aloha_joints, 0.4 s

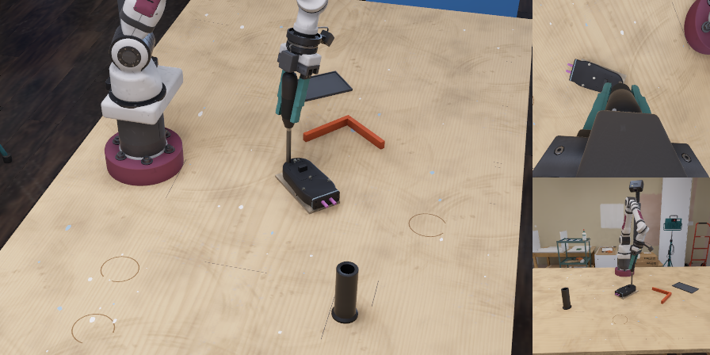R joints -13 20 111 -32 71 123, 318 28 166, -14 -23 -96, -86 52 0, 32. Camera 686 -1460 1160, -21 77 -60, 96 26 -1
[-0.234, 0.346, 1.944, -0.562, 1.236, 2.140, 0.40]

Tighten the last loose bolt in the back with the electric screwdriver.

[-0.228, 0.355, 1.961, -0.549, 1.194, 2.153, 0.01]
